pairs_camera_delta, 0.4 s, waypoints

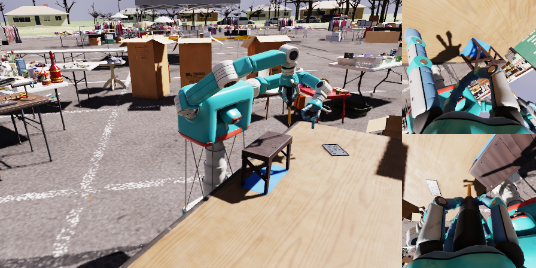R 411 -164 1300, 18 84 52, -72 -24 65, 28, tips 0 -20 122, 20 0 123, 0 21 122, -20 0 122. L 575 -73 1507, -50 85 -19, 66 23 -71, 0, tips 0 5 111, 93 0 112, 0 -4 110, -90 0 113. Base. Camera 722, -2 -93 -38

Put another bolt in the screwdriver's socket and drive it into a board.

R: position x=-12 y=+31 z=-23 rotation rx=-10.1 ry=-9.9 rz=+5.4 grip=-15 thumb thumb_x=+1 thumb_y=+23 thumb_z=-14 index index_x=-34 index_y=-4 index_z=-23 middle middle_x=+8 middle_y=-31 middle_z=-21 ring ring_x=+26 ring_y=-4 ring_z=-16 | L: position x=+60 y=+41 z=+36 rotation rx=+14.8 ry=+13.4 rz=-17.5 grip=+8 thumb thumb_x=+0 thumb_y=+6 thumb_z=+1 index index_x=+3 index_y=+0 index_z=-3 middle middle_x=+0 middle_y=-6 middle_z=+1 ring ring_x=-6 ring_y=+0 ring_z=-5
